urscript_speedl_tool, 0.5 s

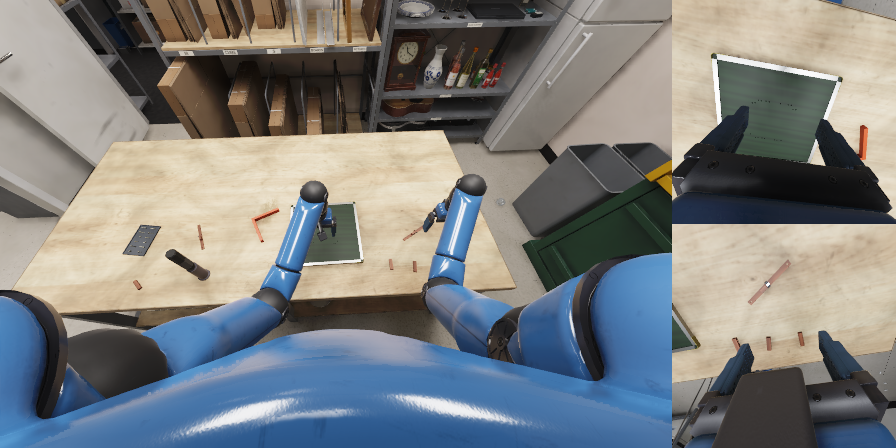R 383 716 420, 0 100 0, 100 0 5, 94. L -62 716 396, -1 100 0, -100 -1 -6, 94. Base. Camera 890, 0 86 52, 100 0 0

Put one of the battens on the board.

speedl(in_tool([0.000, -0.001, 0.148, 0.00, 0.00, 0.00]), a=5) # right
rq_move(0) # right
speedl(in_tool([0.000, -0.001, 0.147, 0.00, 0.00, 0.00]), a=5) # left
rq_move(0) # left
set_base([0.000, 0.000, 0.000])
